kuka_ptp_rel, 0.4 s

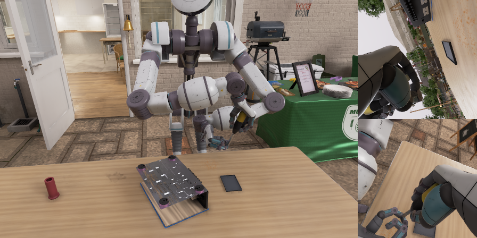R joints 67 15 -70 106 69 -88 4, 473 159 251, -19 -28 -94, 14 94 -31, 23, tips 20 34 152, 34 76 154, 8 80 153. L joints 49 34 -105 118 -51 -115 26, 459 134 130, 57 81 -15, -82 55 -15, 0, tips 24 -51 133, 28 -66 135, 9 -55 85. Torso joints 559. Base. Camera 1485 -258 782, -90 11 -42, 13 99 -1

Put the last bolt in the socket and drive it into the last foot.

R: PTP_REL {A1 -0.74, A2 1.12, A3 0.84, A4 -0.15, A5 4.07, A6 1.93, A7 -10.04}
R: GRIP(8.6)
L: PTP_REL {A1 0.00, A2 0.09, A3 0.03, A4 -0.01, A5 0.06, A6 0.10, A7 0.10}
